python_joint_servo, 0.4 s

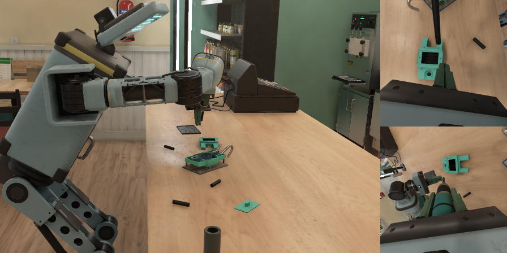R joints 124 5 -83 79 -76 59 -109, 521 163 237, 0 64 -77, 0 -77 -64, 37. L joints 76 60 -40 95 101 -87 102, 509 315 93, 0 -56 -83, -97 21 -14, 2. Torso joints 357. Base. Camera 294 -1575 578, 9 96 -26, 100 -9 2
right.servo_j([2.170, 0.096, -1.451, 1.376, -1.322, 1.037, -1.901])
right.gripper.move(0.037)
left.servo_j([1.335, 1.039, -0.696, 1.660, 1.755, -1.516, 1.779])
left.gripper.move(0.002)
torso.move(0.357)
base.move(0.000, 0.000, 0.000)

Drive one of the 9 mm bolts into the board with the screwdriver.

right.servo_j([2.170, 0.098, -1.450, 1.378, -1.321, 1.036, -1.901])
right.gripper.move(0.000)
left.servo_j([1.334, 1.013, -0.695, 1.672, 1.784, -1.482, 2.055])
left.gripper.move(0.000)
